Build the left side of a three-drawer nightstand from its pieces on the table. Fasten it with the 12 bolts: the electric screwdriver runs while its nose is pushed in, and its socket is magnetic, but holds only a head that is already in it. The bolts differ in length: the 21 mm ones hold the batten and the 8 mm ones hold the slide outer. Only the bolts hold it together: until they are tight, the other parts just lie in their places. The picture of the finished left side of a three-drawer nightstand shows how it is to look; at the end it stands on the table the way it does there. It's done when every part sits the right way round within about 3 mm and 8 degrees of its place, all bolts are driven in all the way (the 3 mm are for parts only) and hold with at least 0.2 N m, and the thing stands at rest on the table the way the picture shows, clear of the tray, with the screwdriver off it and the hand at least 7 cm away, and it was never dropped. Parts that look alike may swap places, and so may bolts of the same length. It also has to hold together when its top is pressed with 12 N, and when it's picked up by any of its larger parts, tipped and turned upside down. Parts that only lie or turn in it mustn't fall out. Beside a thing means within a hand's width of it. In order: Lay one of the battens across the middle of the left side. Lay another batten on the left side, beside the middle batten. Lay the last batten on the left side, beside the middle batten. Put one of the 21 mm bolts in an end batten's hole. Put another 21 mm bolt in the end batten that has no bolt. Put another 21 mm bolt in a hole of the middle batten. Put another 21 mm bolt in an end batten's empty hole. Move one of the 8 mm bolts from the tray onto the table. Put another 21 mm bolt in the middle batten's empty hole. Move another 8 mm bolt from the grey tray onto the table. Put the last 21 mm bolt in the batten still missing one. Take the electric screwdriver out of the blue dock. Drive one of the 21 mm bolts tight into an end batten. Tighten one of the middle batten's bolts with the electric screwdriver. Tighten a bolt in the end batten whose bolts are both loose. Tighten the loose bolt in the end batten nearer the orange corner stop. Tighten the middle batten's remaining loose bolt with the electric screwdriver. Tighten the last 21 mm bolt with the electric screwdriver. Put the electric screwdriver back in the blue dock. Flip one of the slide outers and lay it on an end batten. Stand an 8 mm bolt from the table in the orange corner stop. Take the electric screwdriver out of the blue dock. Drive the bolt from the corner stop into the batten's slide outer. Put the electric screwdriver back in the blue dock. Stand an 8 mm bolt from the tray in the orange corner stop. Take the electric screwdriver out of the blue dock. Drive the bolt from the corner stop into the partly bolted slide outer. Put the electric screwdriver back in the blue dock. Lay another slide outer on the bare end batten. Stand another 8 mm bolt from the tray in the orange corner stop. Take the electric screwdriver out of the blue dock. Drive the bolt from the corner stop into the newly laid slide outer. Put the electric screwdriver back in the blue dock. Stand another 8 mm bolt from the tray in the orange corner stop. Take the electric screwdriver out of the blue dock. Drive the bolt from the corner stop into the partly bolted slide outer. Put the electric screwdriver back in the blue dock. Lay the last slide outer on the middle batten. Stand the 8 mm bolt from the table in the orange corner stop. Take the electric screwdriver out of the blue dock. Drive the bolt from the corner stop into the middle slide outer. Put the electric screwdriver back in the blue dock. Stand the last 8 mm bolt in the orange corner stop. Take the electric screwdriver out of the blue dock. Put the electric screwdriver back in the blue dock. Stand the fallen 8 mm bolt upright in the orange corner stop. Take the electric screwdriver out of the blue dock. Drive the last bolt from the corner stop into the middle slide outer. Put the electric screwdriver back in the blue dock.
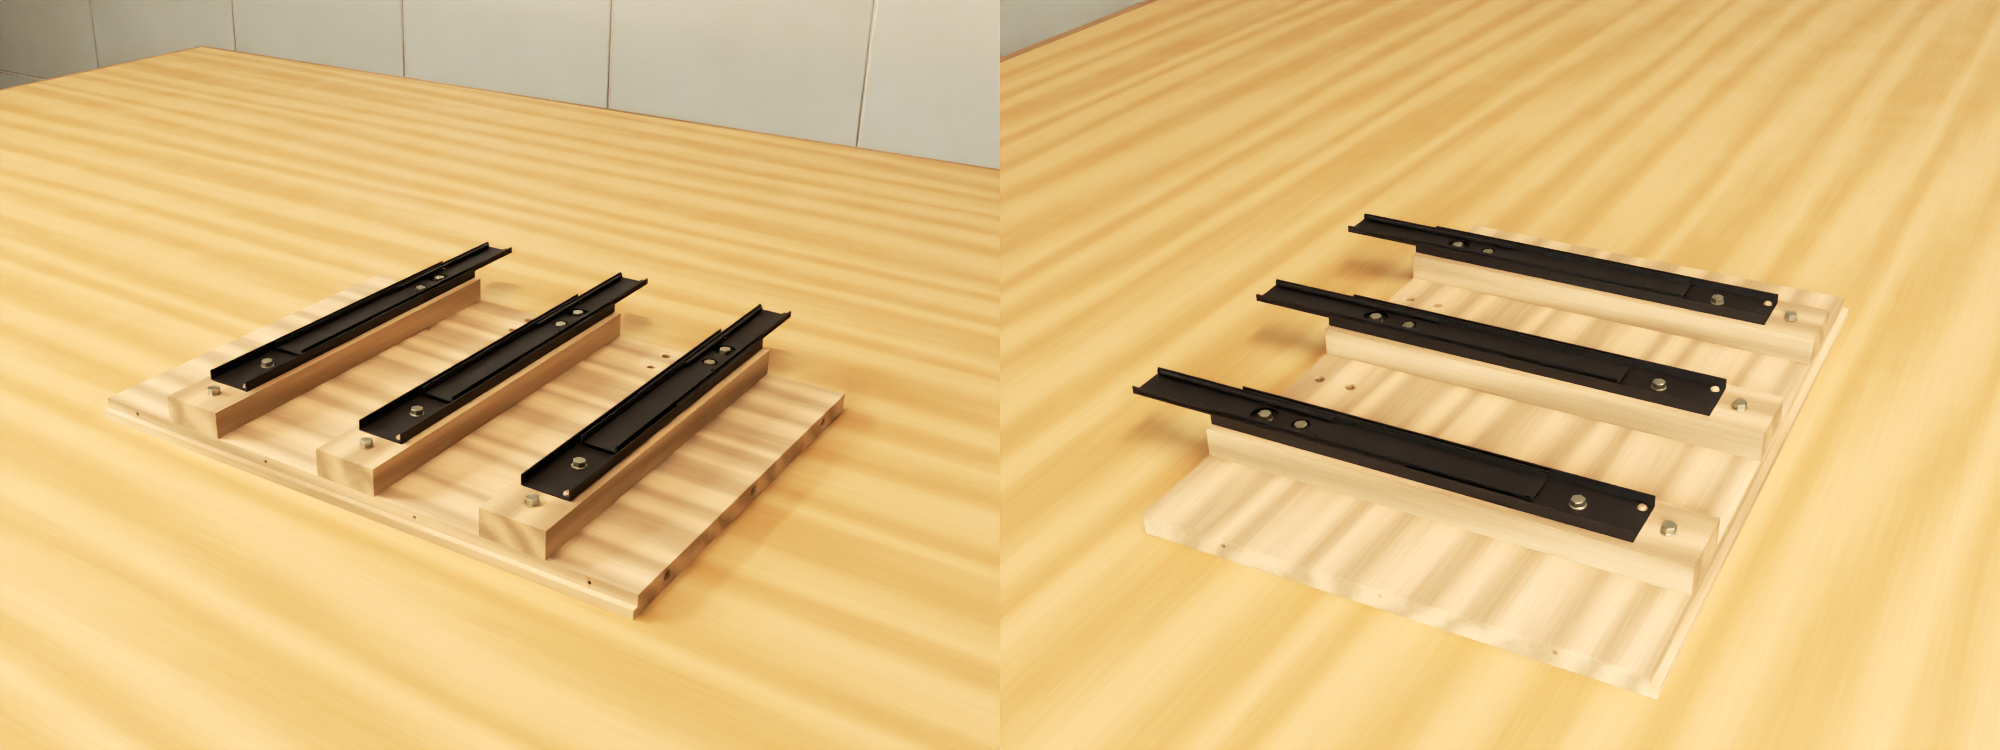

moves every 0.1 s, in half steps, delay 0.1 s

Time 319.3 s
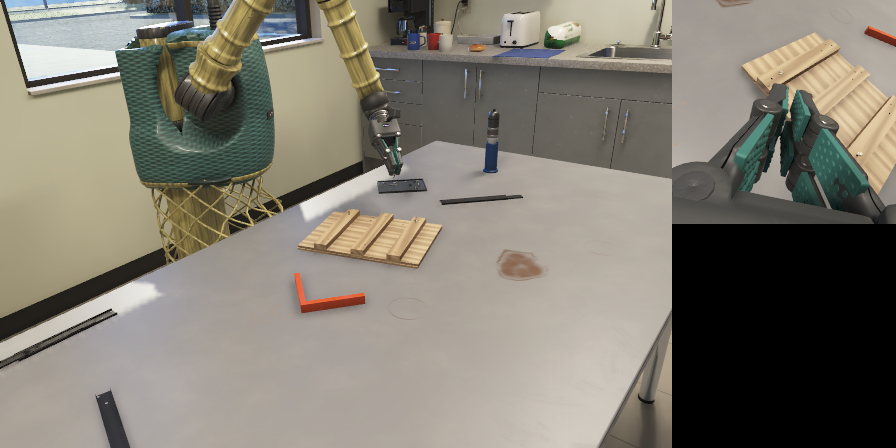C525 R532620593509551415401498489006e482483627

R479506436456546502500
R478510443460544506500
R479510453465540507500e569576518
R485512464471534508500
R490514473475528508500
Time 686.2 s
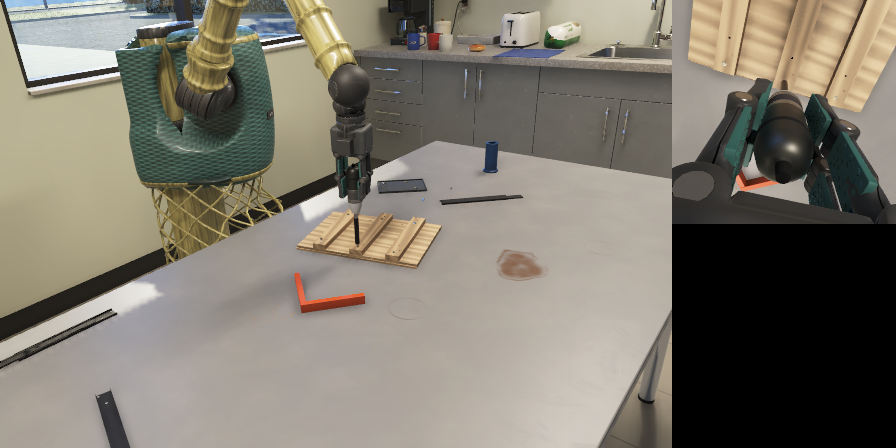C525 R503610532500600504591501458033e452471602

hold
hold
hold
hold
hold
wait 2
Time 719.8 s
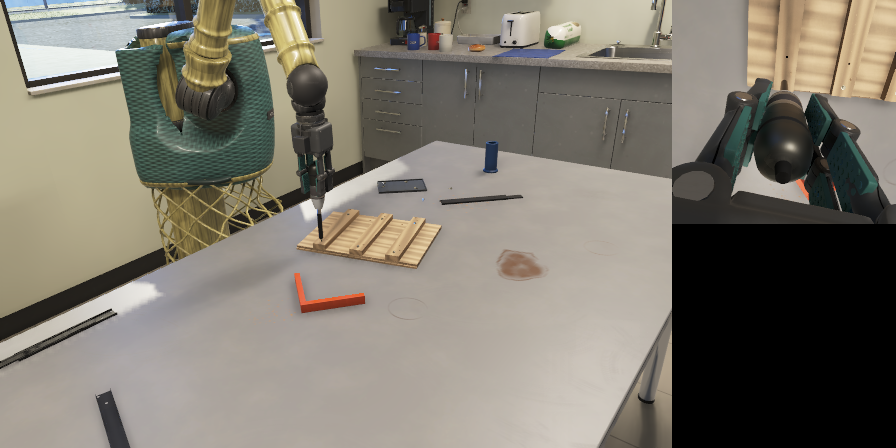C525 R482610542501600505580502441033e443463610

hold
hold
hold
hold
hold
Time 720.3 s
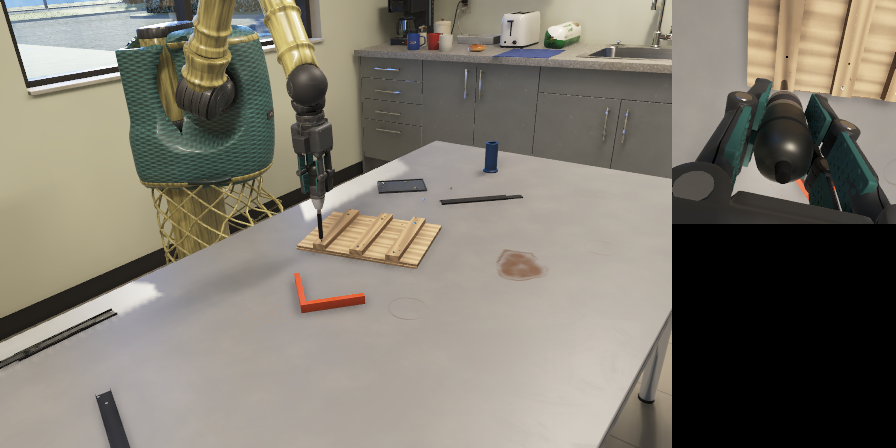C525 R482610542501600505580502441033e443463610

hold
hold
hold
R500498500500504500500
R500498500500516500500
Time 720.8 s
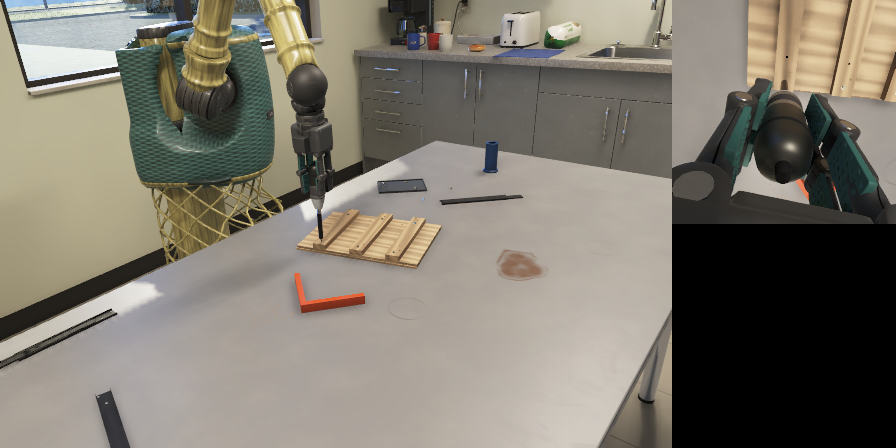C525 R482610542501600505580502441033e443463610

R502498502500528500500
R500498502500534500500
R498500502500534500500
R498500502500534502500
R498500502500534502500
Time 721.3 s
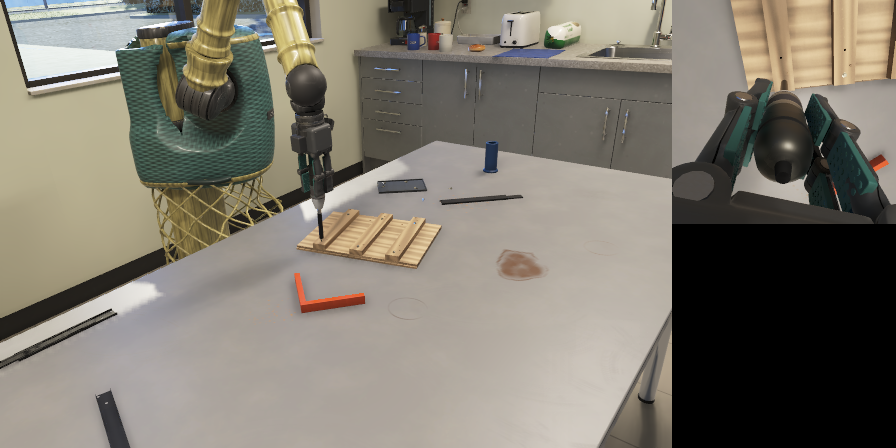C525 R482610542503600505561502421033e450464614

R500498500498534500500
R498496498498534500500
R498496498500534500500
R498496500500534502500
R498496500500534502500
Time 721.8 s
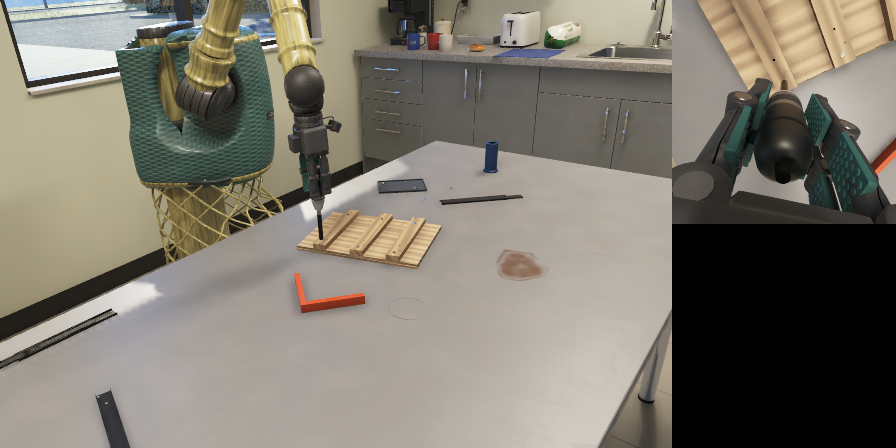C525 R481611542504600504531503405033e456466619

R500496500498532502500
R500496500498532502500
R500496502498534502500
R500496502498534502500
R500496502500534502500
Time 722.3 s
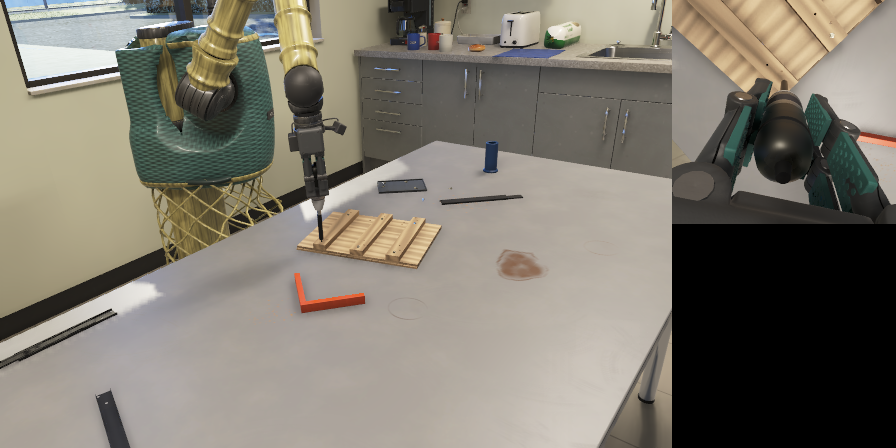C525 R482611542504600503499503400033e463469624

R500496502500534500500
R500496502500530500500
R500496502500518500500
hold
R500496502500500500500
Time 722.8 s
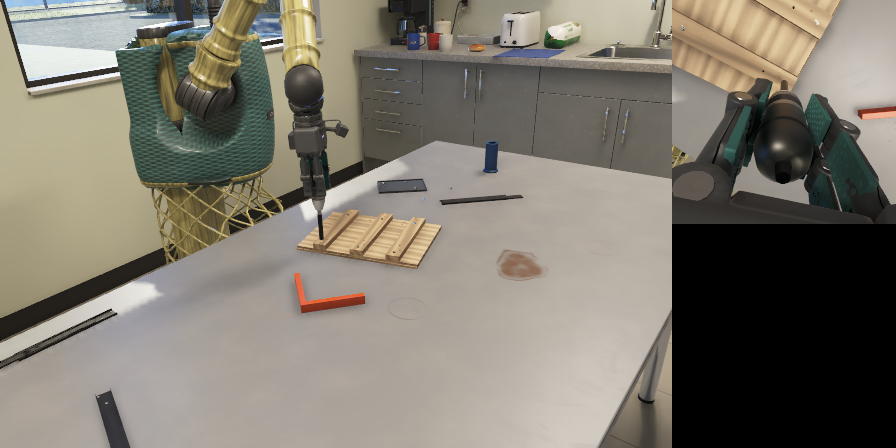C525 R482611542504600501475503403033e468471628

hold
hold
hold
hold
hold
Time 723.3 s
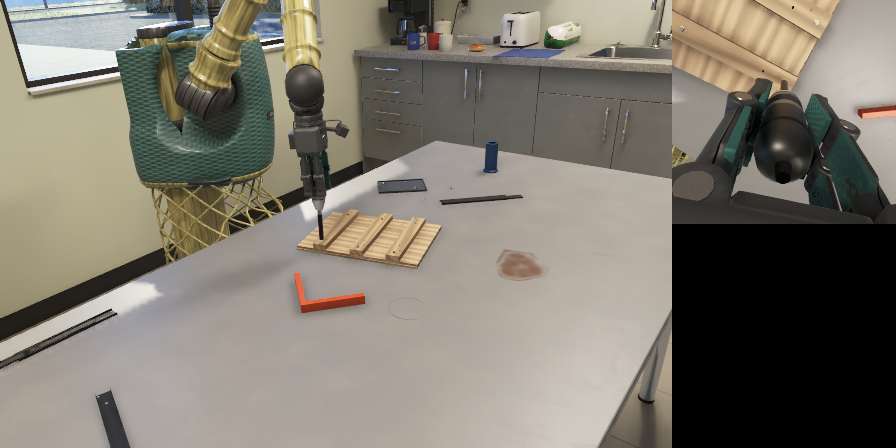C525 R482611542504600501475502403033e468471628

hold
hold
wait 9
R498498500
hold
R498498500
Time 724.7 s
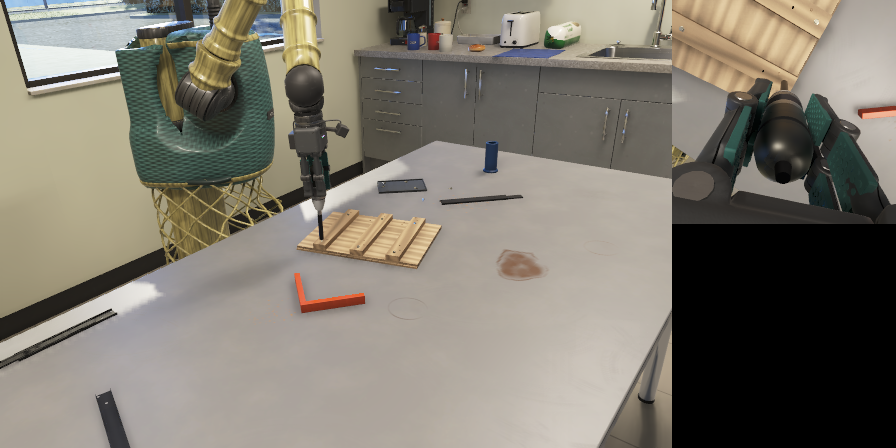C525 R482611542504600501475502403033e468471628

R498500500
hold
R498502502
R500504502
hold
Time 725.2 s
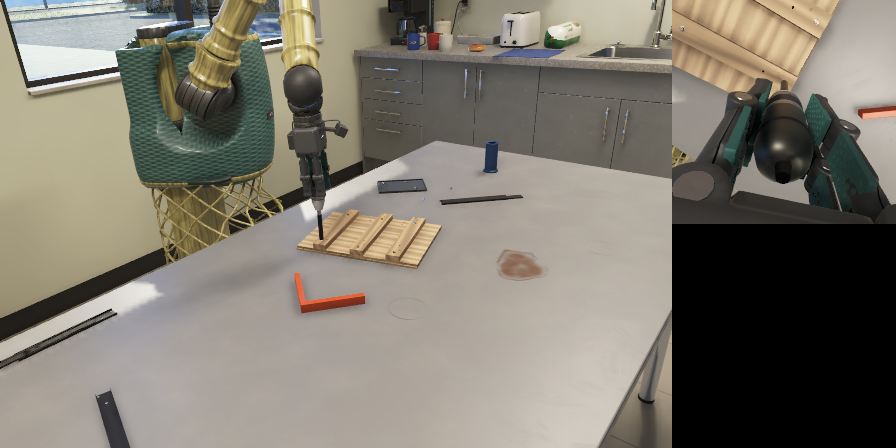C525 R482611542505600502475503403033e468470627

R500504502
R500506502
hold
R500506500
hold
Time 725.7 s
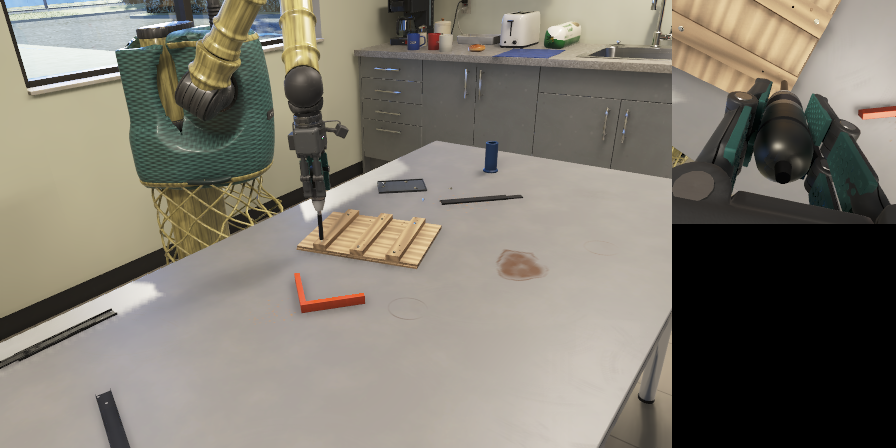C525 R482611542505600501475502403033e468471627

hold
hold
R500504502
hold
R498504500
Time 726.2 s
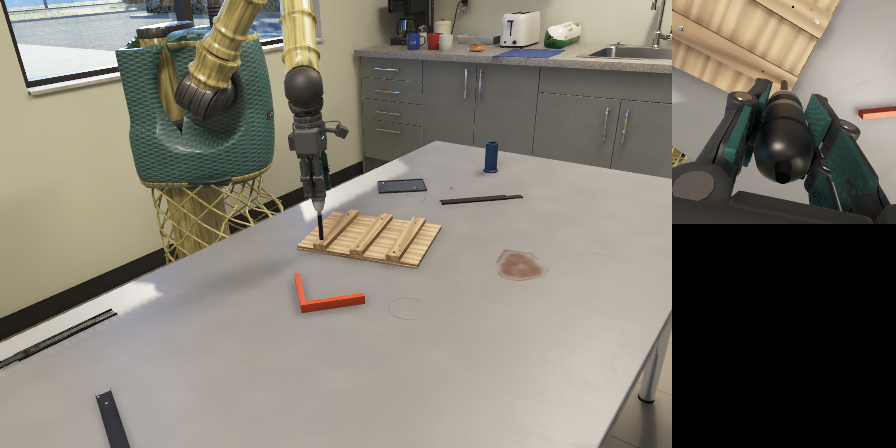C525 R482612542505600501475502403033e468471627

R498504500
hold
hold
hold
R500504500
